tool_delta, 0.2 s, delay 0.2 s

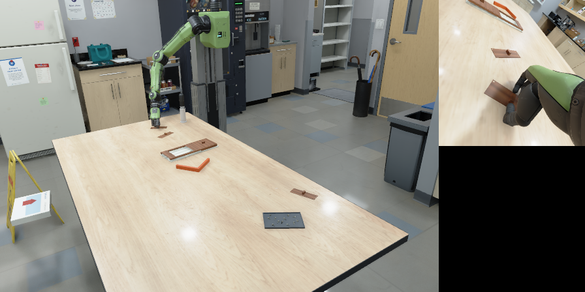R -452 779 2164, 1 100 0, 3 0 -100, 15, tips 17 26 107, 17 68 108, 6 44 74, -10 40 66. Base. Camera 778, -2 40 92, 100 4 0

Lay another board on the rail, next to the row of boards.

R500500500501500500490t501508497i501493497m500500497r500500497 B500500500
